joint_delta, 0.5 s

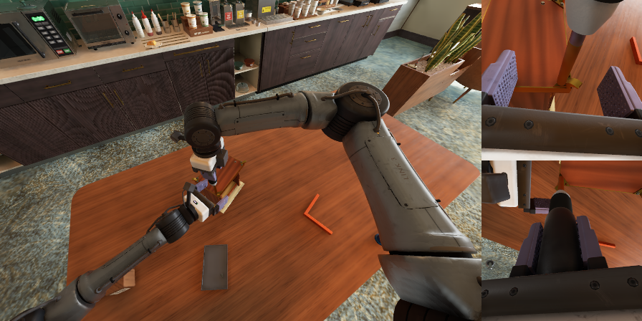R joints 99 29 -94 104 98 -88 28, 495 -76 357, 1 2 -100, 73 -68 -1, 34. L joints 55 30 -83 106 25 -15 -146, 499 -63 211, 39 -88 -26, -92 -40 -1, 94. Torso joints 383. Base. Head -27 54. Camera 225 -33 763, 52 -27 -81, -45 -89 0

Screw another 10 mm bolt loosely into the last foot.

R501495500497500497503466 L501500499499502500501500 B500500500 E500500
